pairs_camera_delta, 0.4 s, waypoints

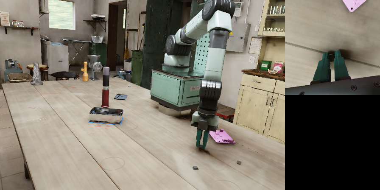R 235 194 850, -8 96 26, 89 19 -42, 14. Camera 420, 8 -96 -27

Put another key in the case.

position x=-41 y=-52 z=+8 rotation rx=+0.3 ry=-2.5 rz=-0.6 grip=-4
